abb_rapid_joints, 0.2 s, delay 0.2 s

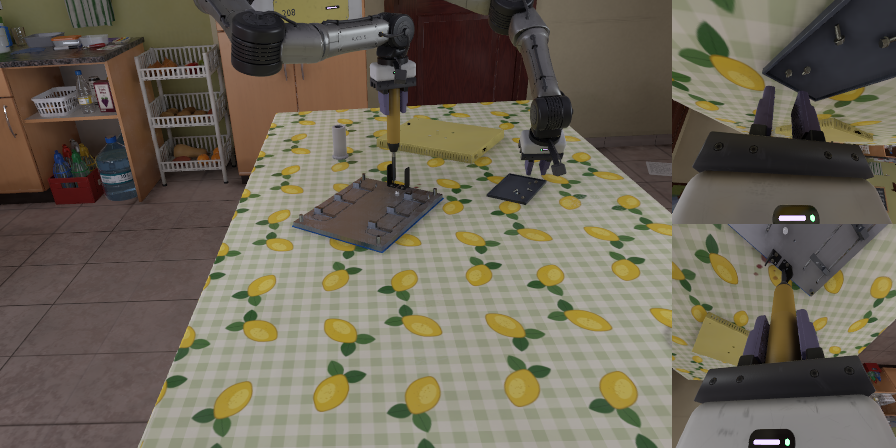R joints 75 9 -95 109 74 -89 -66, 368 63 210, 0 0 -100, -22 -98 0, 31. L joints 72 35 -114 61 91 -77 -5, 530 377 40, -35 23 -91, -55 -84 0, 24. Torso joints 403. Base. Camera 1434 -613 571, -80 38 -47, 46 89 -6
T_ROB_R: MoveAbsJ [74.8,8.9,-94.6,109.1,73.6,-88.6,-66.5], vmax, fine, tool0;
T_ROB_R: g_MoveTo 31.4;
T_ROB_L: MoveAbsJ [72.3,35.3,-114.3,60.5,91.1,-77.4,-4.8], vmax, fine, tool0;
T_ROB_L: g_MoveTo 24.0;
Set_torso [403.0];
Set_base [0.0,0.0,0.0];

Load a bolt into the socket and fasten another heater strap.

T_ROB_R: MoveAbsJ [75.3,8.8,-95.5,108.9,73.7,-87.6,-66.3], vmax, fine, tool0;
T_ROB_R: g_MoveTo 0.0;
T_ROB_L: MoveAbsJ [71.4,34.5,-114.1,58.9,91.1,-76.9,-5.4], vmax, fine, tool0;
T_ROB_L: g_MoveTo 8.0;
